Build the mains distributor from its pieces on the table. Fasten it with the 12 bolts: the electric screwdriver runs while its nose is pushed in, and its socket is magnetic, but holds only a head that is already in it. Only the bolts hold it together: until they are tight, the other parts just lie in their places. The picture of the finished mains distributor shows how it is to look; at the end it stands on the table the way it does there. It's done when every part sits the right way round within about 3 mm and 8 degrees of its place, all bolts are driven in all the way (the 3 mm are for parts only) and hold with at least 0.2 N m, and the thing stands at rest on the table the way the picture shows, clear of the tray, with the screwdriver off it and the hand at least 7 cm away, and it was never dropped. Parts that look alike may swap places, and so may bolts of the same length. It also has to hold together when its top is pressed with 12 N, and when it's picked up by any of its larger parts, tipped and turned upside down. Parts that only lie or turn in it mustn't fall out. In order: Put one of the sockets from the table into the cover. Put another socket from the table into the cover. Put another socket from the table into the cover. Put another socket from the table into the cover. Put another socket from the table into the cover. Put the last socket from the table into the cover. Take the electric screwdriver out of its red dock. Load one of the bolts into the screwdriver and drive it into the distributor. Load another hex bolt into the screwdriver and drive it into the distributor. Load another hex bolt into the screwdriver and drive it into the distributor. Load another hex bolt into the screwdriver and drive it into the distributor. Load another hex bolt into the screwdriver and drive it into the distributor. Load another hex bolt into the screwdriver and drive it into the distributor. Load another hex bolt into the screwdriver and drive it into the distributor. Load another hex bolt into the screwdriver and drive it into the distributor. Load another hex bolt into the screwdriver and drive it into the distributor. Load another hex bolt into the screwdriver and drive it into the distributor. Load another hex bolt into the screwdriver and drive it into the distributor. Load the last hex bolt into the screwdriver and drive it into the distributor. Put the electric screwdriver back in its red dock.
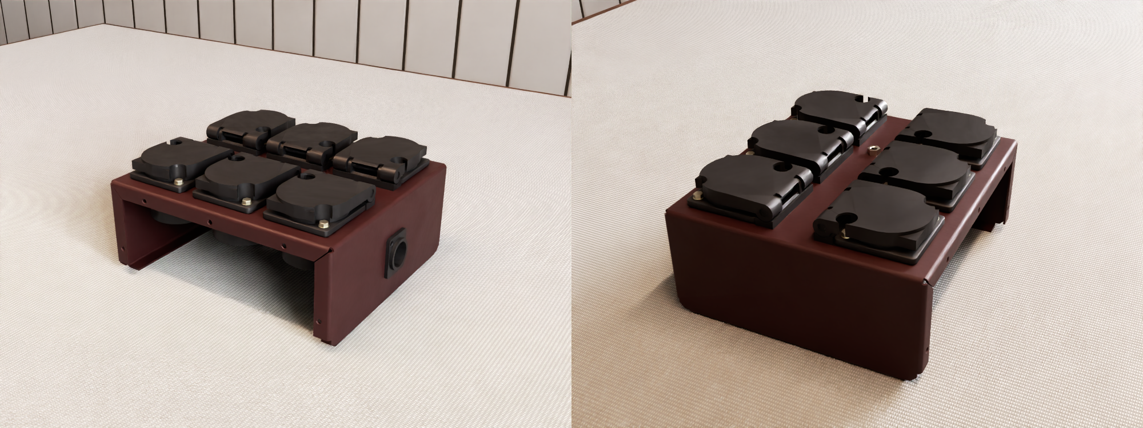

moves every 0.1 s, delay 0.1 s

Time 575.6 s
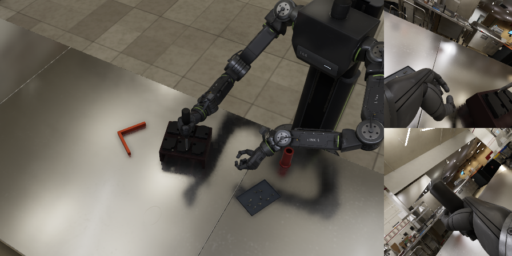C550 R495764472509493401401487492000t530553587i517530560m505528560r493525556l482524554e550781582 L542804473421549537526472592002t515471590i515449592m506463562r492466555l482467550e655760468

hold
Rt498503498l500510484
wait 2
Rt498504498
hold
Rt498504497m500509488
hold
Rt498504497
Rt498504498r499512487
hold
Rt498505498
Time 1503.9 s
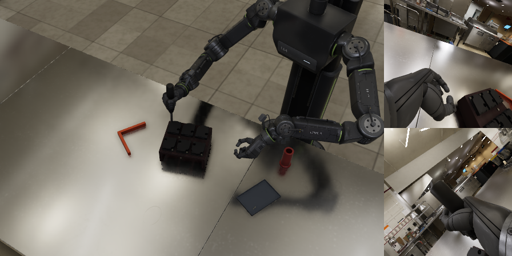C550 R481771512517494402402486484000t530553587i517530559m505529559r493525555l482525553e529789624 L540788475426553542531471591002t514472591i515450592m506464562r492466556l482467550e655761475

hold
hold
R500503500
Rt499503498m500509491
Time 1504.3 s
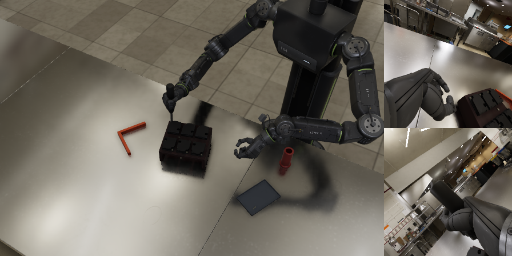C550 R481771512517494402402486484000t530553587i516530559m505529559r493525555l482525553e529789624 L540788475426553542531471591002t514472591i515450592m506464562r492466556l482467550e655761475

Ri501508489
R501503501
Rt499503498
Rm500509490
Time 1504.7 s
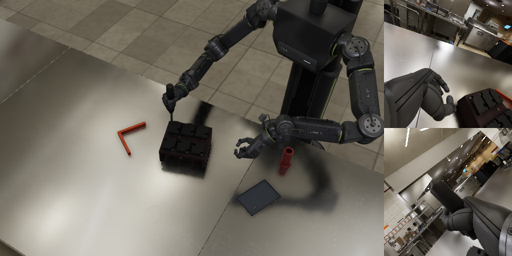C550 R481771512517494402402486484000t530554586i516530559m505529559r493525556l482525553e529789624 L540788475426553542531471591002t514472591i515450592m506464562r492466556l482467550e655761475

hold
R500503501t498504498
hold
hold
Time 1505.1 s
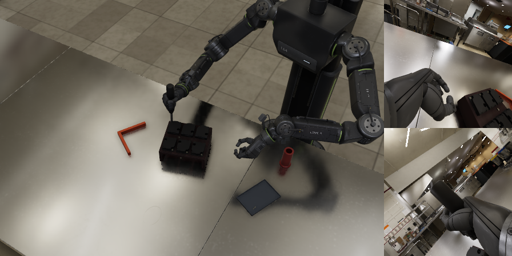C550 R481772512517494402402486484000t529554586i516530559m505529559r493525556l482525553e529789624 L540788475426553542531471591002t514472591i515450592m506464562r492466556l482467550e655761475

hold
R501503501
hold
R500503501i502507488
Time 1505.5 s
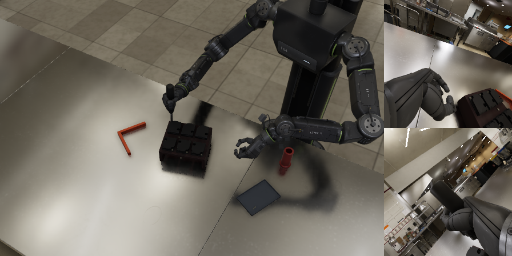C550 R481772512517494402402486484000t529554586i516530559m505529559r493525556l482525553e529789624 L540788475426553542531471591002t514472591i515450592m506464562r492466556l482467550e655761475

R500503501t498504498
hold
Rt499502499
Rt500501499
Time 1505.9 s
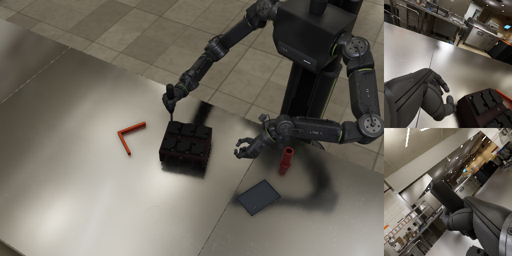C550 R481772512517494402402486484000t529554586i517530559m505529559r493525556l482525553e529789624 L540788475426553542531471591002t514472591i515450592m506464562r492466556l482467550e655761475

R501503500m499509490
hold
Rr498512488
Ri501508489
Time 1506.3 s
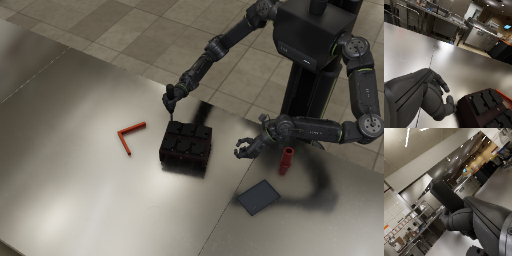C550 R481772512518494402402486483000t530553586i517530559m505529559r493525555l482525553e529789624 L540788475426553542531471591002t514472591i515450592m506464562r492466556l482467550e655761475

R501503500
Ri500508489
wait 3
Rt498503499
R500503501
Rm500509490
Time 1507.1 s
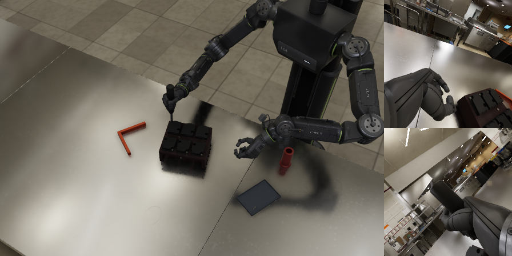C550 R481772512517494402402486483000t529553587i516530559m505529559r492525555l482525553e529789624 L540788475426553542531471591002t514472591i515450592m506464562r492466556l482467550e655761475

hold
Rt499504498
hold
Rt498504497i501508489
hold
hold
hold
Rt499504498
hold
hold
Rt498504497
hold
Ri502507489
hold
Rt499503498
Rt500501500
hold
Rt499501500
hold
hold
Ri501508488
hold
hold
Ri500508489
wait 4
Rt499503498
hold
hold
Rt498503498r499512488
hold
Rt498504498
Ri501508489
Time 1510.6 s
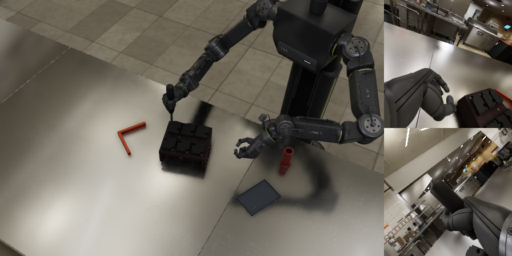C550 R481772512517494402402486484000t530553586i517530559m505529559r493525555l482525553e529789624 L540788475426553542531471591002t514472591i515450592m506464562r492466556l482467550e655761475

hold
hold
Rt499504498
hold
Ri502507488
hold
hold
Rt499502499
Rt499501499
hold
hold
hold
Ri501508489
hold
Ri500508489m499509490
hold
hold
Rr498512489
hold
Rt499503499
hold
hold
Rt499504498m500509490r498511488
hold
hold
Rt498504497
Ri501507488
hold
hold
hold
hold
Rt498504497r499511488
Ri502507488
hold
Rt499503499
Rt500501500
hold
hold
hold
Ri501508489
hold
hold
hold
Ri500508489
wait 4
Rt498503499
Rr499511487
hold
Rt499503498
hold
Rt498504497i501507488
hold
hold
hold
Rt499504498
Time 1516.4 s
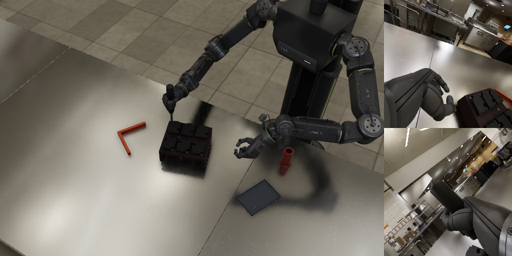C550 R481772512517494402402486484000t530554586i517530559m505529559r492525555l482525553e529789624 L540788475426553542531471591002t514472591i515450592m506464562r492466556l482467550e655761475

hold
Rr498512488
Ri502508489
Rt498505497
Rt499504498
Rt499502499
Rt499501499
Rt499501499l500510486
hold
Ri501507488
hold
hold
Rl499510485
Ri500508489
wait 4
Rt499503499
hold
hold
Rt499504498
hold
Rt498504497l498509486
Ri501507488
hold
hold
Rt498504498r499512488
Rl499510485
hold
hold
Rl500510485
Ri502507488
Rt499505497
Rt499503498
Rt500501499
hold
hold
Ri501508489
hold
Rl499509485
hold
Ri500508489
hold
hold
Rr498511488
Rt498502499
Rt498503499
hold
hold
Rt499503498
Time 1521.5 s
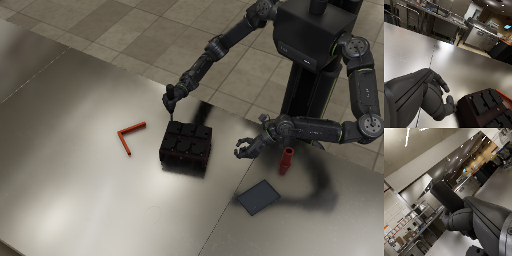C550 R481772512517494402402486484000t529554586i516530559m505529559r492525555l482525553e529789624 L540788475426553542531471591002t514472591i515450592m506464562r492466556l482467550e655761475

Rt499504498
hold
Ri501507488
Rt498504497
Rm500509491
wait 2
R501500500t499504498l499510484 L502502498500499498500
R501497501m500509490 L504504495499497495500
R501494501i502507488 L507509489498493491500
R501492501t498505497 L510513485497490487500
R501485501t499504498 L512516481496488485500
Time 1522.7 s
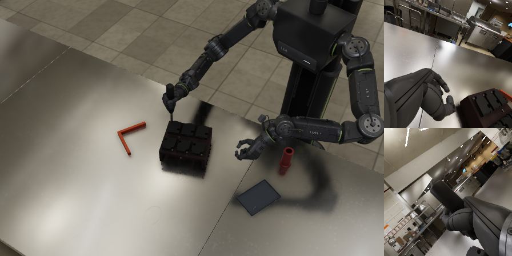C550 R481771512517494402402486484000t529554586i517530559m505529559r492525555l482525553e529789624 L541789473427556539527471592002t514472591i515450592m506464562r492466556l482467550e655761475

R503477499499500499500t499502499 L513517480496487483500i500501500
R511476489499500494500t499501499e490489493 L515517478495486482500t500499500
R520481476497500487500t499501499r499512488 L515519478496486482500
R527489465497500481500e502501469 L515520476495486482500
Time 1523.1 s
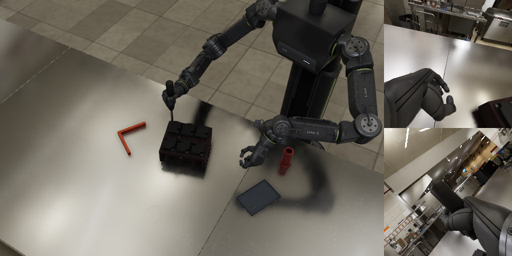C550 R481766511517492402402488484000t530553586i517530559m505529559r492525555l482525553e527787624 L545795466434571527508472596002t514471591i515450592m506464562r492466556l482467550e652760475

R532494457496500478500i501508489 L513521475495486482500
R534498455496500477500e514508456 L513520475495486481500e476490500
R534501454496500476500 L513520475496486481500e474483498
R534504455496500475500e529511449 L514519475496486481500e472478498
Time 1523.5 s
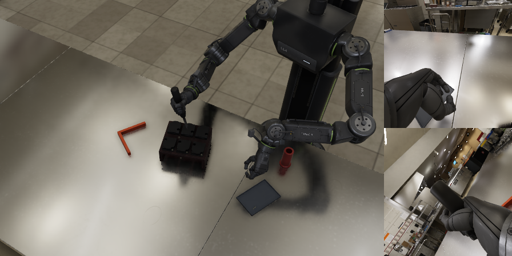C550 R490763498514484402402511484000t530553586i517530559m505529559r493525555l482525553e529789612 L550803457447584513487477596001t514471591i515450592m506464562r492466556l482467550e646759475

R534507455497500475500 L515519475495486481500e470479500
R535512455497500475500 L514519475495486482500e467481503
R535515456497500476500i500508489m499509490 L514520475495486482500e463484507
R534516458497500477500 L513520476495486482500e459487511
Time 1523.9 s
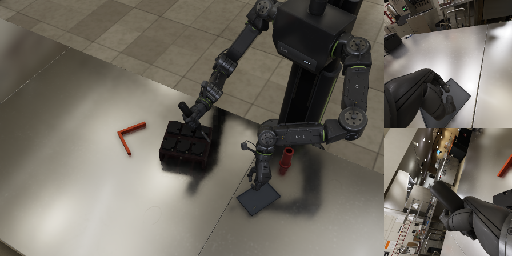C550 R501766482509476403409538482000t530553586i517530559m505529559r493525555l482525553e540792596 L555811448465594502468486594001t514471591i515450592m506464562r492466556l482467550e637752475

R531516462497500478500e530496463 L513521477495486481500e456492515
R525514470498500483500e517494472 L512522479495487483500e456499519
R517510478499500487500e505493481 L510523481496488485500
R509504488t499503499l500510485 L507521487497492490500e465509521
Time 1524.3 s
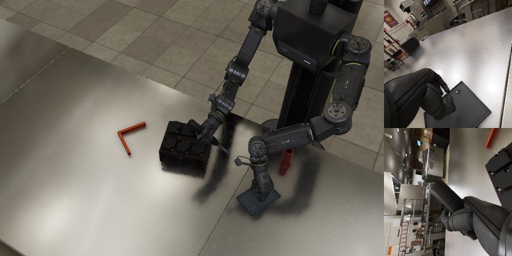C550 R511771469502470405421558480000t529553586i516530559m504529559r493525555l482525553e551792583 L560819439486599493452499588001t514471591i515450592m506464562r492466556l482467550e625748479

R504501495 L504520494498495494500
Rt499503498 L502513499
Rt499504498i501508489
hold
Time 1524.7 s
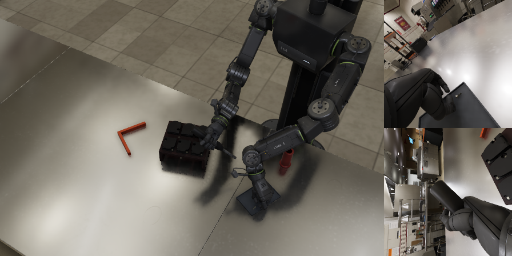C550 R513772465500469405425563480000t529553587i516530559m504529559r493525555l482525553e551790581 L562825435496599490445506584001t514471591i515450592m506464562r492466556l482467550e616751484

Rt499504498
hold
Rt498504497m500509490
Ri502507489
hold
Rt499502499
Rt500501499
Rt500501500
hold
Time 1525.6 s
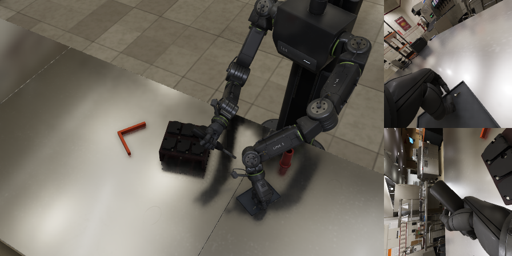C550 R513773465500470405425563480000t530553586i517530559m505529559r493525555l482525553e551790581 L562826435496599490445506584001t514471591i515450592m506464562r492466556l482467550e616752485

hold
Rr498512488l499510485
hold
Ri501508489
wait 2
Ri500507488
Rm500508489 L500499501500501500500
L498500500500504500500
L497500499499506499500e496499502
Rt498503498i501508489 L496501499499507499500
Rm500509490 L496500499499507500500
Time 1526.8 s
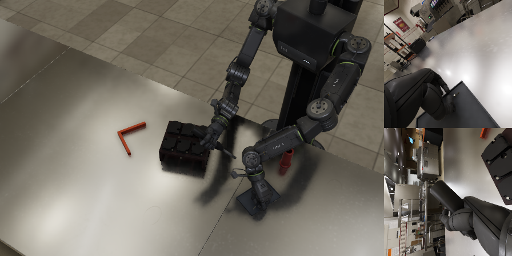C550 R513773465500470405425563480000t530553587i516530559m505529558r492525555l482525553e551790581 L561826435496599490448506585001t514471591i515450592m506464562r492466556l482467550e615752485

L495500499500507500500
L496501498500507500500
Rt499502499 L496502499500507500500
L497504499500506500500
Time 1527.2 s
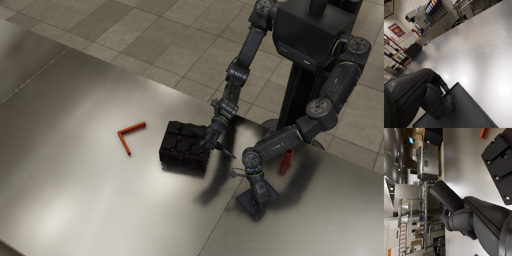C550 R513773465500470405425563480000t529553586i516530559m505529559r492525555l482525553e551791581 L559827434495599490455507589001t514471591i515450592m506464562r492466556l482467550e615751485

L498506500
L500507501
L501505501
L501503501
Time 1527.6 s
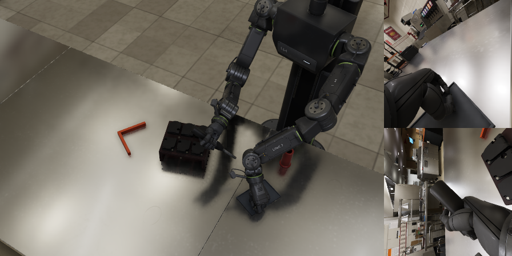C550 R513773465500470405425563480000t529553586i516530559m505529559r492525555l482525553e551791581 L558829433495599490460507591001t514471591i515450592m506464562r492466556l482467550e615753486

L501502502
hold
hold
L501502501
hold
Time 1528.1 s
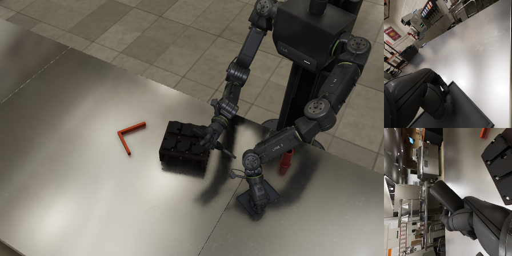C550 R514772465500469405425563480000t529553586i516530559m505529559r492525555l482525553e551790581 L558830433495599490460507591000t514470590i515451591m506464562r492466556l482467550e614753486

hold
Rr499512488
Li500499501
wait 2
Rm499509491 Lt500501501
L501501501
Lt500496501i500504501
Lt500496500
Ri502508489 L502501501t500496500i500505500
Rm500509490 Lt500496500i500504499
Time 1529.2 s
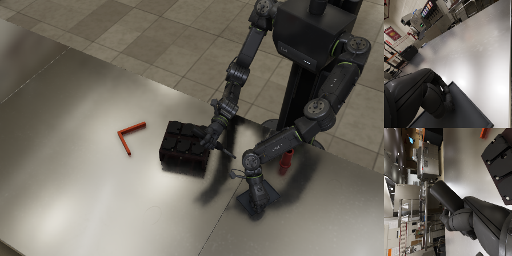C550 R513772465500470405425563480000t529553586i516530559m504529559r493525555l482525553e551790581 L558830433495599490460507591000t514467590i516454592m506464562r492466556l482467550e614754486

Lt500501500i500501500
Lt501499498i501503498m500500499r500500499
Lt501498497i501504497m500500498r500500498l501500498
Ri501508489 Lt501497498i501504498m500500497r500500497
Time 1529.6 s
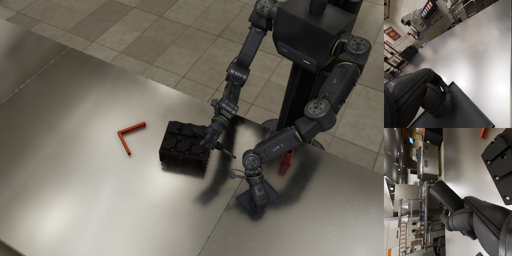C550 R513772465500470405425563480000t530553586i517530559m505529559r493525555l482525553e551790581 L558830433495599490460507591000t515466590i516455591m506464562r492466555l482467549e614753486

Lt500496498m500500497
Lt500495498i500505498m500500497r500500498l500500498
Lm500500497r500500498
L501500502r500500498l500500498
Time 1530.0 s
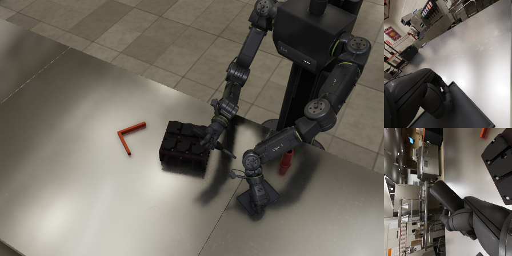C550 R513772465500470405425563480000t530553586i517530559m505529559r493525555l482525553e551790581 L558830433495599490460507591000t514466590i516455591m506464558r492466552l482467547e614753486

L501499502t501496498i501504498m500500497r500500498l500500498
L501498502t501497498r500500498
L501496502t501498499i501503499m500499498r500499498l500499499
L501494501
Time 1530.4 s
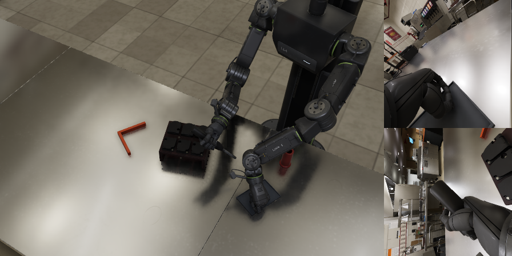C550 R513773465500470405425563480000t530553586i517530559m505529559r493525555l482525553e551790581 L558830433495599490460507591000t515466590i516456591m506464555r492467550l482467545e614753486

L501492501t500498499i500502499m500500501r499499500
L501492501
Ll500500501
Lm500500501
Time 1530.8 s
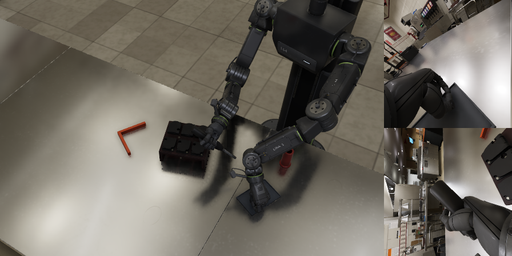C550 R513772465500470405425563480000t530553586i517530559m505529559r493525555l482525553e551791581 L558828433495599490460507591000t515466590i516456592m506463555r491466549l482466544e615752485

Ri500508489 Lr500500501
hold
Lm500500501
Ri501508489
hold
Ll500501501
Rt499503498
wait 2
Rt499503498
Rt499504498
Rr498512489
Rt499503498m500508489
Rt499501499
hold
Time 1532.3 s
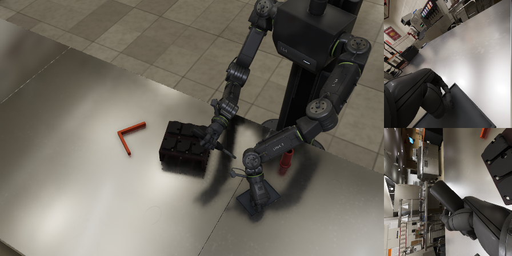C550 R513773465500470405425563480000t529554586i516530559m505529559r492526556l482525553e551791581 L558827433495599490460507591000t515466590i516456592m506463557r491466550l482467546e615752485

hold
Ri502508489
Rt499502499
Rm500509490r499511488
hold
hold
hold
Ri501508489
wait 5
Li500501499
hold
Li500502499
hold
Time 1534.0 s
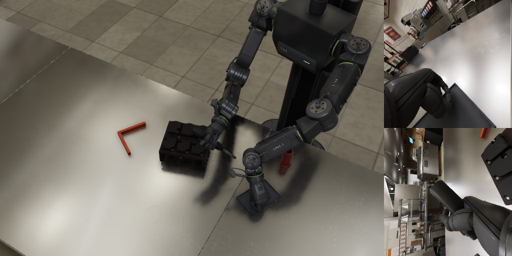C550 R513773465500470405425563480000t529553586i517530559m505529559r493526555l482525553e551791581 L558827433495599490460507591000t515466590i516456591m506463557r491466550l482467546e615752485

Ri500508489
hold
hold
Rm499509490 L505497505500498501500
L510495510501496501500
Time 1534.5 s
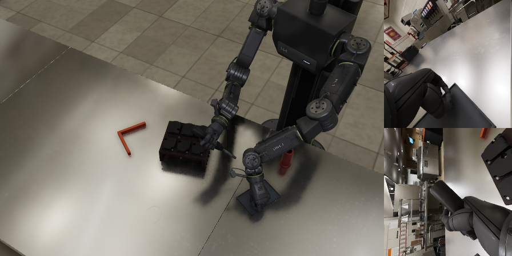C550 R513773465500470405425563480000t529553586i516530559m505529559r493526555l482525553e551791581 L558827433495599490460507591000t515466590i516456592m506463557r491466550l482467546e615752485

L519494521502492501500e515488488
Ri501508489 L527495531503488502500e517481486
Rt499503499 L533497538503486502500e517477486
L535499539504485502500e514475489
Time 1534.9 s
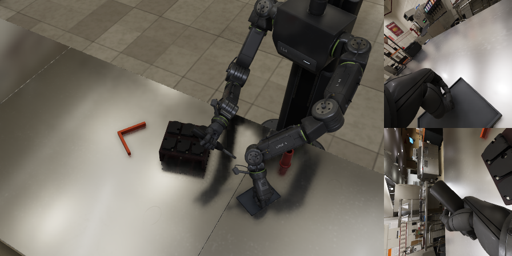C550 R513773465500470405425563480000t529553586i516530559m504529559r493526555l482525553e551790581 L563826439494599491453505588000t515466590i516456592m506463557r491466550l482467546e620748481

Re498499499 L531501532504487501500e508479493
Rt499504498m500509490 L524503524503489500500
L515506514502493500500
Ri502507489 L508508507
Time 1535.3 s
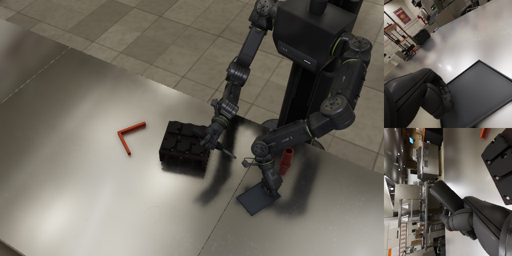C550 R514773465500470405425563480000t529554586i516530559m504529559r493526555l482525553e551790581 L573827450493600494441501581000t515466590i516456592m506463557r491466550l482467546e624740478

L504507503
Rt499503498
Rt499501499 L501501502t500499500i500501500
Lt500501500i500499500
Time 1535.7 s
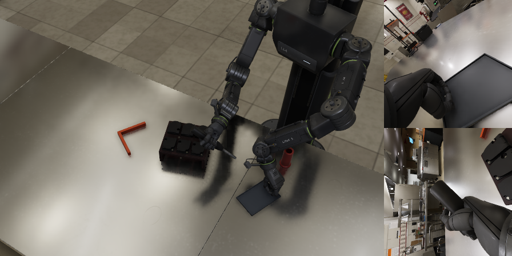C550 R513773465500470405425563480000t530554586i517530559m504529559r493526555l482525553e551790581 L575829451493600494438500579000t515466590i516456592m506463557r491466550l482467546e625741477

Rr498511487
Lt500502500i500498500
Lt500505500i499494500m500500502r500500502l500500501
Ri501508489 Lm500500504r500501503l501501502
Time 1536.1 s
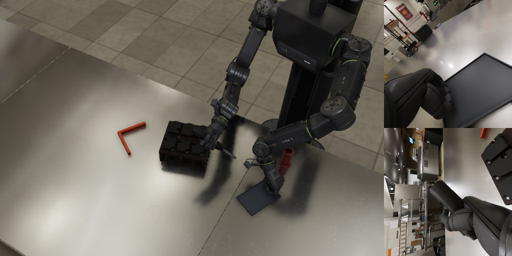C550 R513773465500470405425563480000t530553586i517530559m504529559r492525555l482525553e551790581 L575829451493600494438500579000t514467590i516455592m506463557r491466550l482467546e625742478

Lr500501504l501501502
Rl500510485 Lr500500502l501501502
Lm499500502r500500502
Rr499512488 Ll500500501
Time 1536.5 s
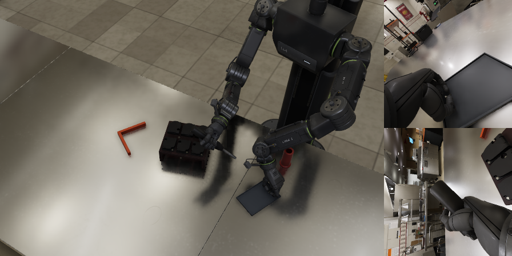C550 R513773465500470405425563480000t530553586i517530559m504529559r492525555l482525553e551790581 L575829451493600494438500579003t514472590i515449592m505463561r491466555l483468549e625742478

Ri500508489
hold
Ll500499501
hold
Rl499510485
Rt499503498
hold
Ri501507489
Rt499503498
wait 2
Rt499502499m500509491
Rt499501500 L500497501
L500491501501502500500
L501487500502505501500
Rm500509490 L501488500503511502500
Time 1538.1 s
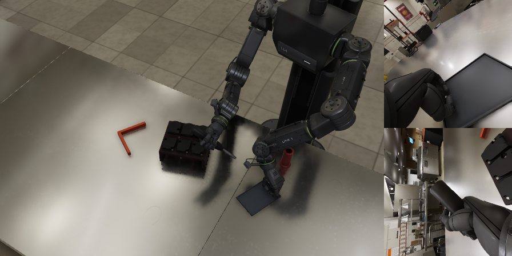C550 R513773465500470405425563480000t529553586i516530559m505529559r493525555l482525553e551790581 L575829451493600495439500579003t514472590i515449592m505464562r491466555l482467550e625741477

Ri502507489 L501491499505516503500e515488493
L501494499506521504500
L501495498507522504500
L500496499507524505500
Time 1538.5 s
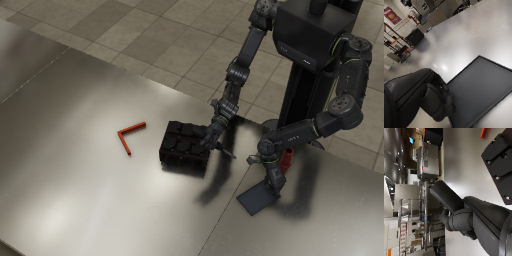C550 R513772465500470405425563480000t530553587i517530559m505529559r493525555l482525553e551790581 L575826451490599501452494587003t514472590i515449592m505464562r491466555l482467550e630737475

Rt499502499r498512489 L500496499507524505500e528502492
L500496499506524505500
Ri501507489 L500496498506524505500
L500496498505524504500
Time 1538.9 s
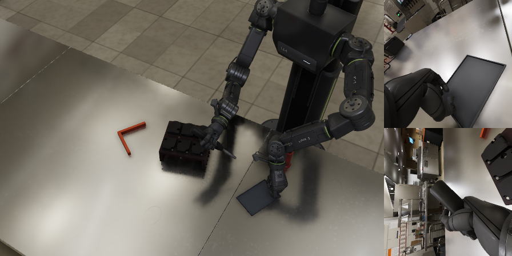C550 R514773465500470405425563480000t530553587i517530559m505529559r492526556l482525553e551791581 L575825451487598512478485596003t514472590i515449592m505464562r491466555l482467550e639736472

L500496499505524504500
L500497500504524504500
L500498500504525504500e519507498
Ri500508489r499511488 L500498500503525504500
